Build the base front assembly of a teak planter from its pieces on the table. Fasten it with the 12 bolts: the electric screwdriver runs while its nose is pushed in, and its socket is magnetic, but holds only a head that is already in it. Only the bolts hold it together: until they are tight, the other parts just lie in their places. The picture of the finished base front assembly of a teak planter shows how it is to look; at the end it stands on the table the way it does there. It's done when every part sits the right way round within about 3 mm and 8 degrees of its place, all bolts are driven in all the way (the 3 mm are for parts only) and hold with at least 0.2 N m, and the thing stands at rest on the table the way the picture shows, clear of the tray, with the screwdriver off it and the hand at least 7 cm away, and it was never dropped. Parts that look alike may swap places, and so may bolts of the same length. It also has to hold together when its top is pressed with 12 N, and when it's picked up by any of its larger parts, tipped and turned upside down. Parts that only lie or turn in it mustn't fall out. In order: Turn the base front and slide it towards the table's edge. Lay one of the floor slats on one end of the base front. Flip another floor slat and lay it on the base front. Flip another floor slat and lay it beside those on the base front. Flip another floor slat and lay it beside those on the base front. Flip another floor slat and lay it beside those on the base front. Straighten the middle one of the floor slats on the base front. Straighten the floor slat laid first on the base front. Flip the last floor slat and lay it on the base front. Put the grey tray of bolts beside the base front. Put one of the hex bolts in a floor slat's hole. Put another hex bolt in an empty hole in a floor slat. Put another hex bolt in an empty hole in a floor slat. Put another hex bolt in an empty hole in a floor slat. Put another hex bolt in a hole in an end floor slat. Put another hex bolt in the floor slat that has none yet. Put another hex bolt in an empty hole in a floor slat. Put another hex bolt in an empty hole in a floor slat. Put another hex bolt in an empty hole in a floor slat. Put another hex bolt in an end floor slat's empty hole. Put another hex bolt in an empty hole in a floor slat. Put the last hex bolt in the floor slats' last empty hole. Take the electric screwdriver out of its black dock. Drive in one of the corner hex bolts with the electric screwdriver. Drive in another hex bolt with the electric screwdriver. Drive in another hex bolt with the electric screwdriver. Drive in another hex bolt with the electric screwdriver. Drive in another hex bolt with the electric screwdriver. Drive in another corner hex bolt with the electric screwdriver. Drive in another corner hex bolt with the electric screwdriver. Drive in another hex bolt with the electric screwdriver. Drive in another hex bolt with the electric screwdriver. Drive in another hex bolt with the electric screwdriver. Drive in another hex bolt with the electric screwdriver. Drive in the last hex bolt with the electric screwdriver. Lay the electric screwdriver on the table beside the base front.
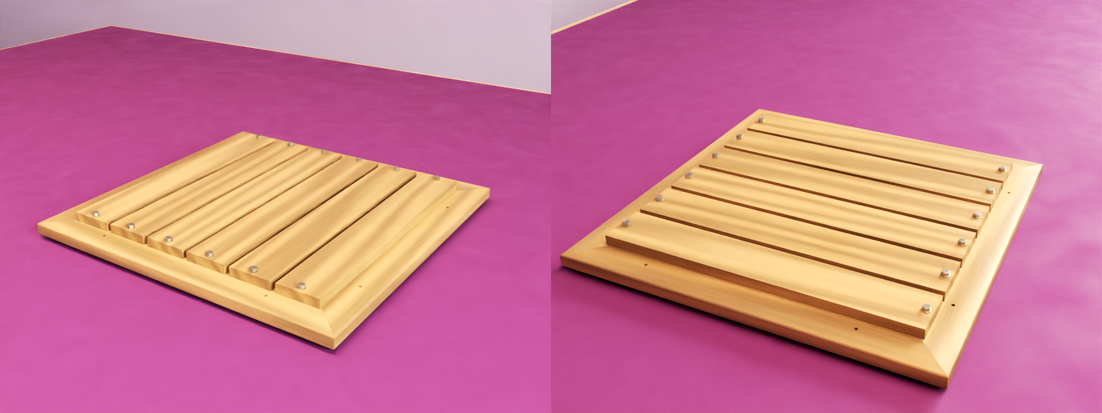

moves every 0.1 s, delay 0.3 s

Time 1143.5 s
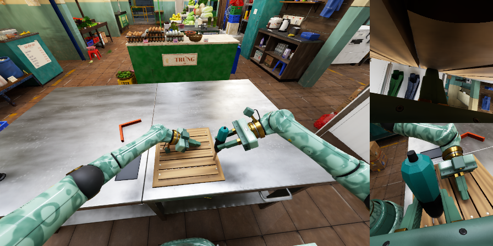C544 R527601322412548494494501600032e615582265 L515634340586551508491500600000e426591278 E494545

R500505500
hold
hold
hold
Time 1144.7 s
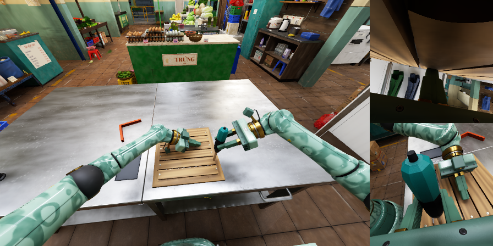C544 R527601322413548494493502600032e615582265 L515634340586551508491500600000e426591278 E494545

R500504500
hold
R501505500
hold
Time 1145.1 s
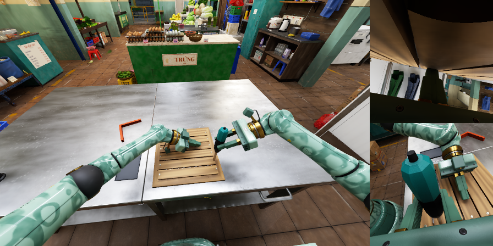C544 R527601322413548494493501600032e615582265 L515634340586551508491500600000e426591278 E494545

R500504500
hold
hold
R500504500
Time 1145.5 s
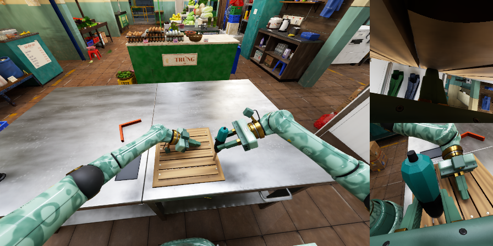C544 R527601322412548494494502600032e615582265 L515634340586551508491500600000e426591279 E494545

hold
hold
R500505500
hold
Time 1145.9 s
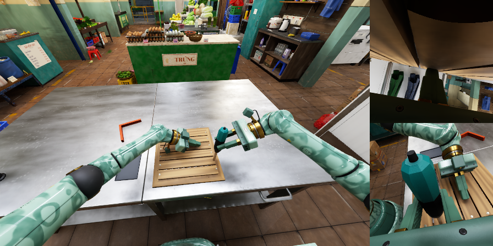C544 R527602322412548494494502600032e615582265 L515634340586551508491500600000e426591278 E494545

hold
R500504500
hold
hold
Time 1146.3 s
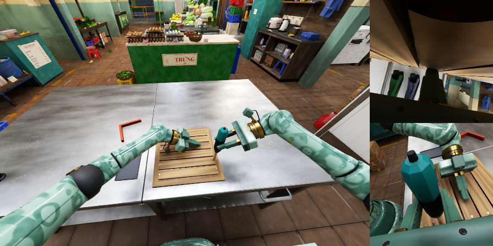C544 R527602322412548494494501600032e615582265 L515634340586551508491500600000e426591279 E494545

R500504500
hold
hold
R500505500
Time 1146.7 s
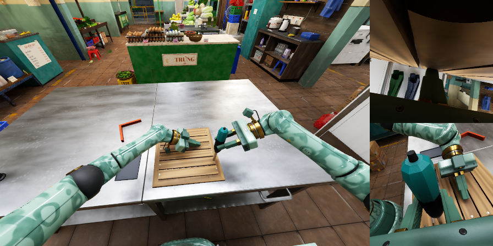C544 R527602322412548494494502600032e615582265 L515634340586551508491500600000e426591278 E494545

hold
R500504500
hold
hold
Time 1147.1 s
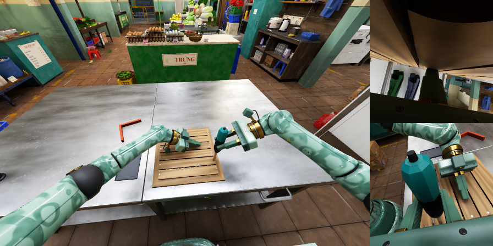C544 R527602322412548494494502600032e615583265 L515634340586551508491500600000e426591278 E494545

hold
hold
R500505500
hold
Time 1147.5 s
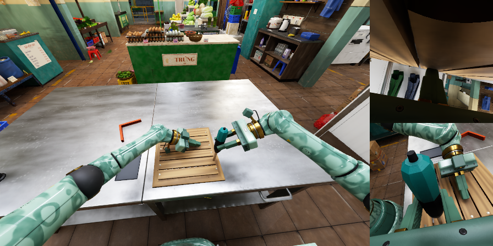C544 R527602322412548494493502600032e615583265 L515634340586551508491500600000e426591279 E494545

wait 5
Re502498500
hold
hold
R500504500
R501501500
R501497500
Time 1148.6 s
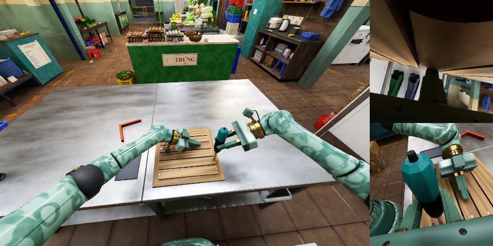C544 R527602322412548494494502600032e616582265 L515634340586551508491500600000e426591279 E494545

R500491500
R500487499
R500484496
R500489492
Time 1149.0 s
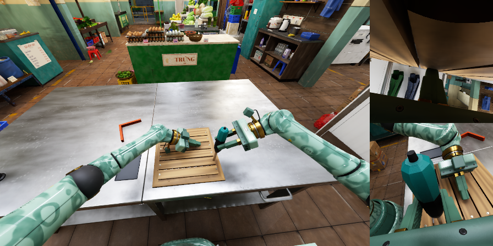C544 R527601321413548493493502600032e616581265 L515634340586551507491500600000e426591278 E494545

R500494485
R500497478
R500499478
R500500483500500500500
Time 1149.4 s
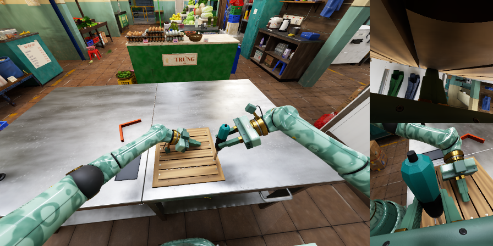C544 R527596319413549494494501600032e619578264 L515634340586551507491500600000e426591278 E494545

R500500491
hold
hold
hold
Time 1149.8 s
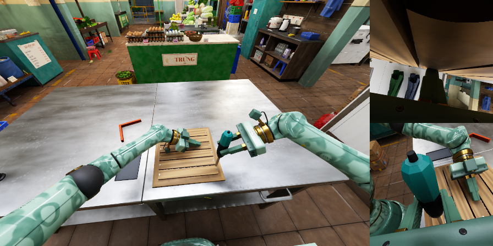C544 R527596311413549494494501600032e622576259 L515634340586551507491500600000e426591278 E494545

hold
hold
hold
hold
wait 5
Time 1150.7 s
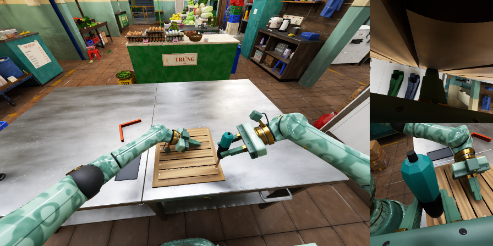C544 R527596311413549494494501600032e622576259 L515634340586551507491500600000e426591278 E494545

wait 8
R501500499
R502502499
R502504499
R502504499
R502504499
R501504499
R500504500
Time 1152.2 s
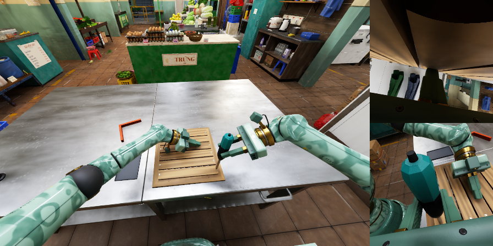C544 R528598310413549494494501600032e622576258 L515634340586551507491500600000e426591278 E494545

R500504500
R500504500
hold
R500503500
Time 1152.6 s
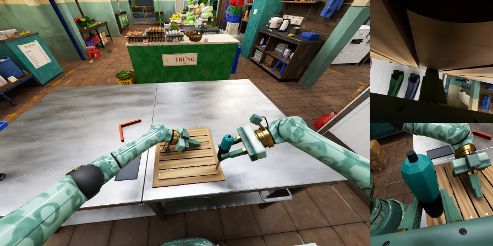C544 R528599311413548494494501600032e622577258 L515634340586551507491500600000e426591278 E494545

R500503500
R501503500
hold
R501503500
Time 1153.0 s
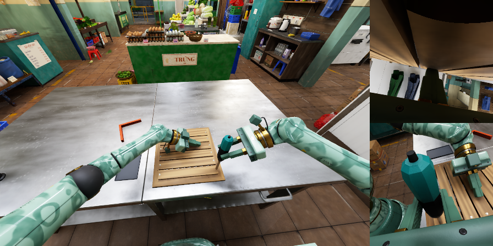C544 R528600311413548494494501600032e622577257 L515634340586551507491500600000e426591278 E494545

hold
R501504500
hold
hold
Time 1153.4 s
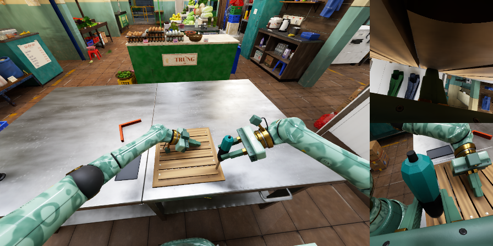C544 R528600311412548494494502600032e622577257 L515634340586551508491500600000e426591278 E494545

hold
R501504499
hold
hold
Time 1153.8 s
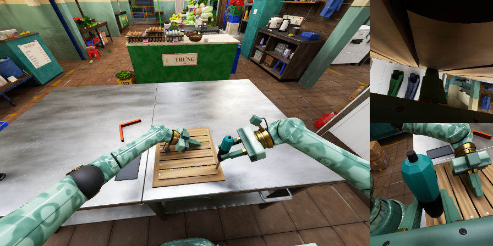C544 R528600311412548494494502600032e622577257 L515634340586551508491500600000e426591278 E494545

R500504500
hold
R501504500
hold
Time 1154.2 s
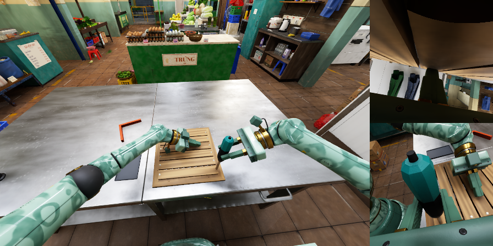C544 R528601311412548494494501600032e622577257 L515634340586551508491500600000e426591278 E494545

hold
hold
R500504500
hold
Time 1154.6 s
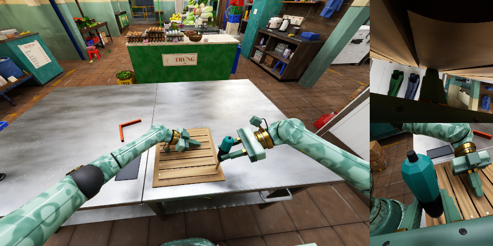C544 R528601311412548494494501600032e622577257 L515634340586551508491500600000e426591278 E494545

R501504500
hold
R501504500
hold
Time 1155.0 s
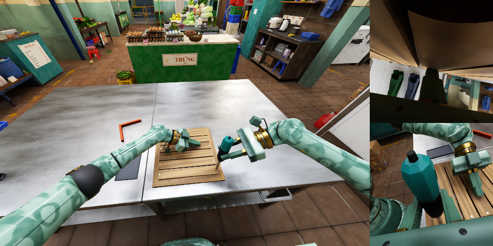C544 R528601311412548494494501600032e622577257 L515634340586551508491500600000e426591278 E494545

hold
R500505500
hold
R501504500
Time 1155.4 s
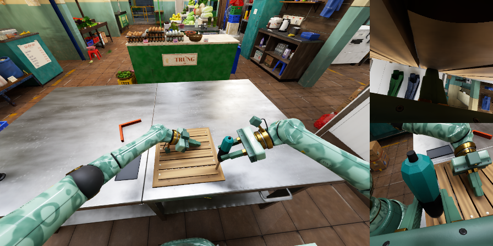C544 R528601311412548494494501600032e622578257 L515634340586551508491500600000e426591278 E494545

hold
R501504500
hold
hold
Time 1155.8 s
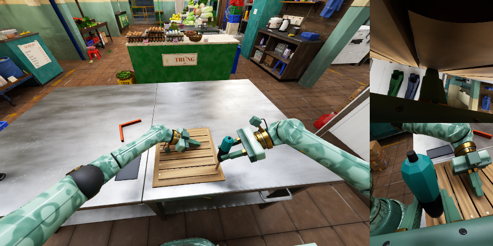C544 R528601311412548494494501600032e622578257 L515634340586551507491500600000e426591278 E494545

R500505500
hold
hold
R501504500
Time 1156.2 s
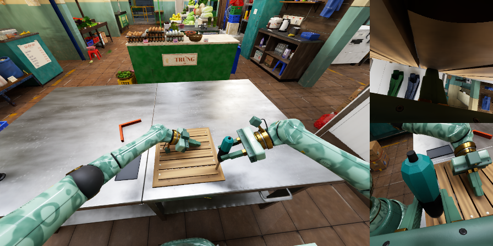C544 R528601311412548494494501600032e622578257 L515634340586551508491500600000e426591278 E494545

hold
hold
R501505500
hold
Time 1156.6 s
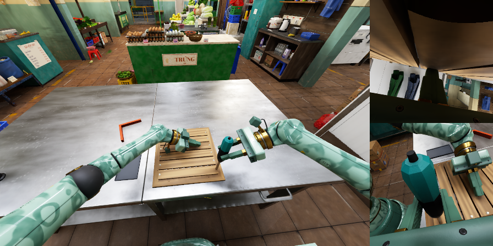C544 R528601311412548494494501600032e622578257 L515634340586551507491500600000e426591278 E494545

hold
R500504500
hold
hold
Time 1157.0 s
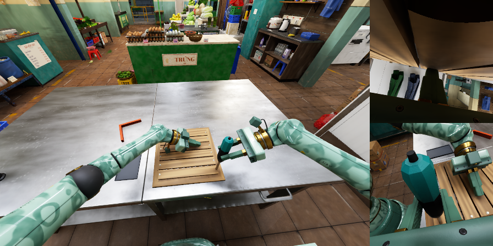C544 R529601311412548494494501600032e622578257 L515634340586551508491500600000e426591279 E494545

R501504500
R501505500
hold
hold
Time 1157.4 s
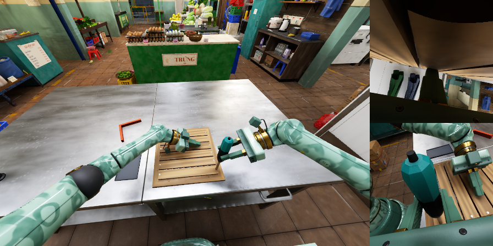C544 R528601311412548494494501600032e622578257 L515634340586551507491500600000e426591278 E494545

R501504500
hold
hold
R500504500
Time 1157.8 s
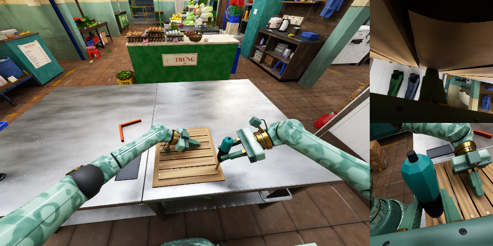C544 R529602311412548494494501600032e622578257 L515634340586551508491500600000e426591278 E494545

hold
R501505500
R501504500
hold
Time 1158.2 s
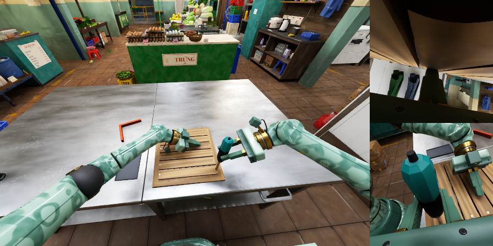C544 R528602311412548494494501600032e622578257 L515634340586551508491500600000e426591278 E494545

hold
hold
R501505500
hold
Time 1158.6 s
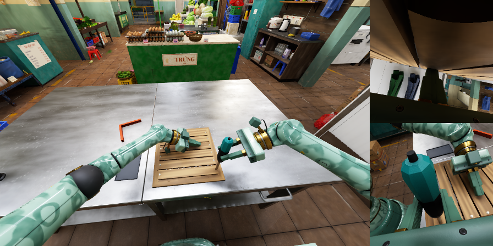C544 R528602311412548493493501600032e622578257 L515634340586551507491500600000e426591278 E494545

hold
hold
hold
hold
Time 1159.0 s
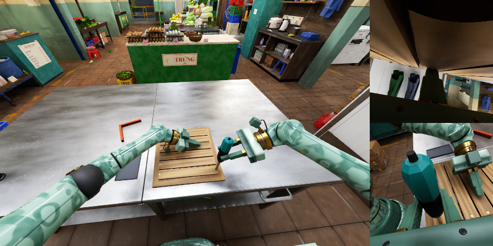C544 R529602311412548494494501600032e622578257 L515634340586551508491500600000e426591279 E494545

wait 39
R500504500
hold
R500503500
R501502500
R501501501
R501500501
R501498501
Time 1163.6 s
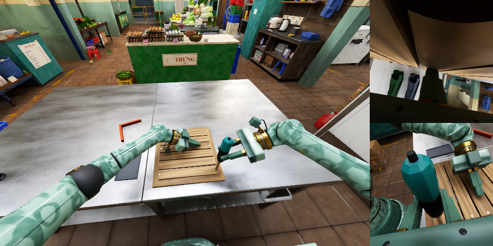C544 R528602311412548494494501600032e622578257 L515634340586551507491500600000e426591278 E494545

R501496500
R501495500 L500501500
R501492500 L500498500
R501491500 L500492501
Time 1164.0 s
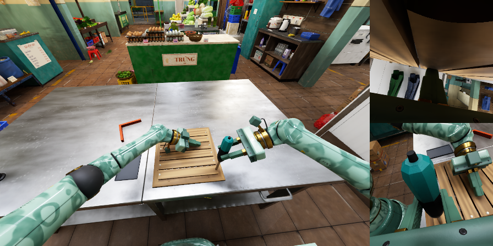C544 R528601311412548494494502600032e622577257 L515634340586551507491500600000e426591278 E494545

R500492500 L499482501
R500493500 L497476500502501501540
R500494499 L494475498507504502540
R500495499 L488478496513508503540
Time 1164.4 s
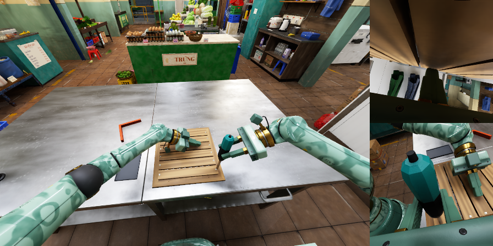C544 R529598311413549494494501600032e622576258 L515631340586551507491500600000e424589279 E494545

R500495499 L481484494519513505540
R501496499 L475488493524517506540
R502496499 L470489492528519507536
R503496499 L467489492530520507500
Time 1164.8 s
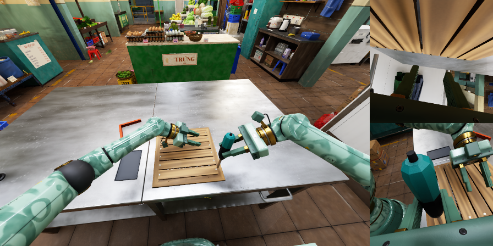C544 R529596311413549494494501600032e623575258 L511622339584553508499486599059e417586280 E494545

R505495500 L467489493530521507500
R507495500 L468489493530522508500
R508495500 L468488493529523508500
R508494499 L469488493528524508500
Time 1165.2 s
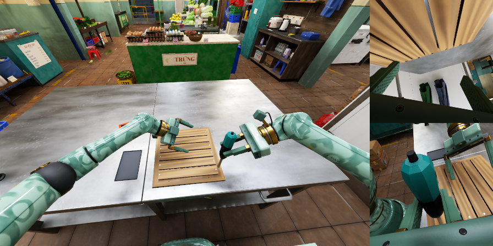C544 R530595310413549494494501600032e624573257 L498618337580559509529450582110e406584276 E494545

R509494500 L470490494527523507500
R509493500 L471490494526523507500
R509493500 L470491493526523507500
R510492501 L470489493526524507500
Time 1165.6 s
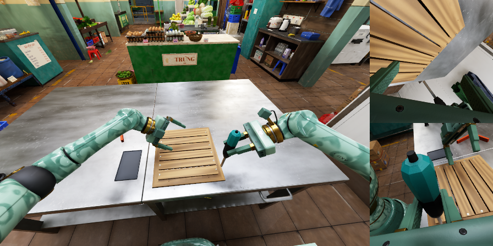C544 R533593311413549494494501600032e626570256 L484613335575565509557428540110e397581272 E494545

R510492501 L469489493526526508500
R510493500 L470488494526526508500
R510494500 L470489494526527508500
R509494500 L469490493525527508500
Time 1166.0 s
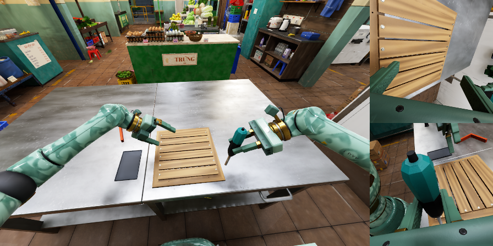C544 R537590311413549494494501600032e627567255 L472608333571569510570429489110e390579268 E494545

R509494500 L468489493524528508500
R509493500 L468489493523527507500
R508494501 L470489494522527507500
R506495500 L470489494521527507500
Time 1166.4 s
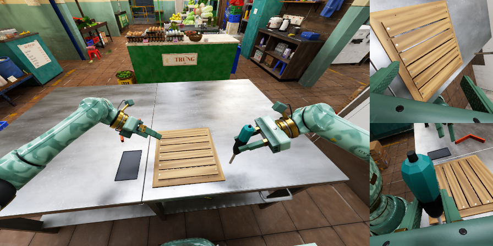C544 R541588312413549494494501600032e629564254 L461604331567574510565448444110e385576265 E494545

R504497500 L471490494520526507500
R503497500 L474491494519524507500
R503497500 L482493496513517505500
L490496498508510503500
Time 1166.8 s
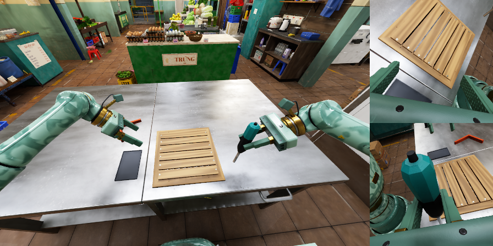C544 R544586312413549494494501600032e630561253 L446598328562578509535483408110e378572260 E494545

L496498499
hold
hold
L500500499
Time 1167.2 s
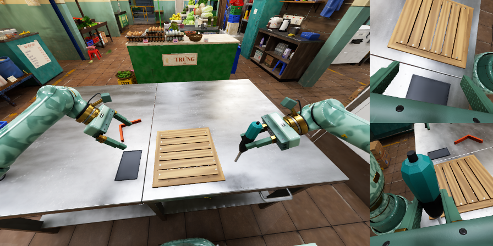C544 R545585312413549494494501600032e630561252 L440595326559580510514502401110e376571258 E494545

hold
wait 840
L500499499500500500460
R498499501 L500501500498498499460
R495500502 L502503501495493498460
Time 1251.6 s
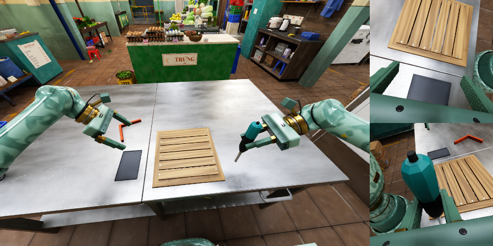C544 R545585312413549494494501600032e630561252 L440596326559580510514501401110e376571258 E494545

R489501506 L505506501490485496460
R483502511 L507508501484478494460
R477501513 L508511502481473493471
R474500514 L508512504479471492500
